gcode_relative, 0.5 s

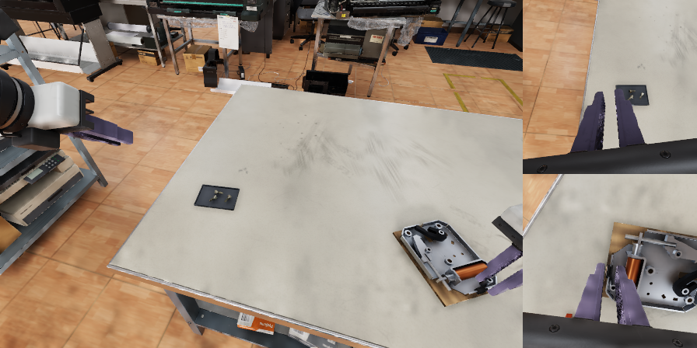R 371 -431 832, -1 0 -100, 95 30 -1, 16. L 515 277 1049, 64 -18 -74, -5 -98 19, 15. Base. Camera 151 4 1326, 71 3 -70, 4 -100 0

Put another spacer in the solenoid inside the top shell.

T1 G91 G1 X-1.9 Y-1.8 Z0.9 A0.0 B0.0 C-0.2 S16.1
T2 G91 G1 X1.0 Y-2.3 Z-0.2 A0.0 B0.0 C-0.3 S15.4
M100 (base) 0.0 0.0 -0.4
